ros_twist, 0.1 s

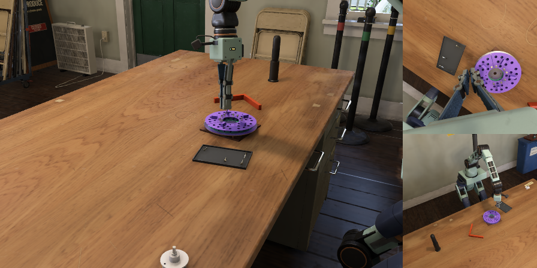R 572 -22 119, -12 17 -98, 73 -65 -20, 6. Base. Camera 156 946 509, 41 -81 -42, -89 -46 1

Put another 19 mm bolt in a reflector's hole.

twist: {linear: {x: -0.008, y: -0.117, z: -0.021}, angular: {x: -0.76, y: 0.41, z: -0.54}}
gripper: {position: 0.005}
cmd_vel: {linear: {x: 0.000, y: 0.000}, angular: {z: 0.00}}
